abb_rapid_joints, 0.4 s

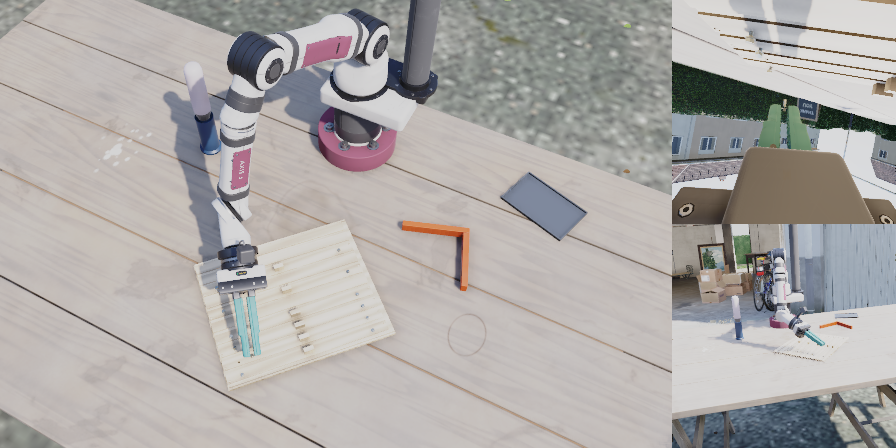R joints 10 58 107 108 65 -10, 542 68 62, 72 55 -42, -64 76 -10, 6. Camera 862 392 1091, -49 -25 -83, -46 89 0
MoveAbsJ [10.4,57.5,106.8,107.9,65.0,-10.0], vmax, fine, tool0;
g_MoveTo 6.1;

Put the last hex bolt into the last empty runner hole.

MoveAbsJ [13.2,63.3,103.4,109.1,68.3,-8.7], vmax, fine, tool0;
g_MoveTo 0.3;
